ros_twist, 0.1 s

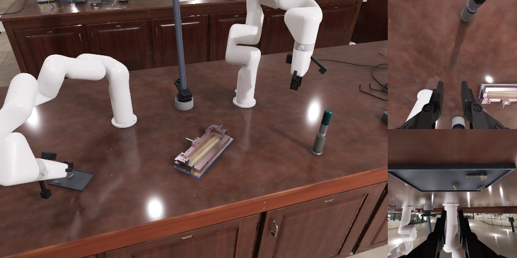R 426 -576 76, -67 43 -60, -53 -85 0, 19. L 390 395 270, 0 0 -100, 65 -76 0, 30. Camera 1365 -339 839, -78 23 -58, 28 96 0

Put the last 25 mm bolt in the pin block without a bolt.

right_twist: {linear: {x: -0.010, y: -0.028, z: -0.092}, angular: {x: 0.00, y: 0.00, z: 0.00}}
right_gripper: {position: 0.019}
left_twist: {linear: {x: 0.000, y: 0.000, z: 0.000}, angular: {x: 0.00, y: 0.00, z: 0.00}}
left_gripper: {position: 0.030}
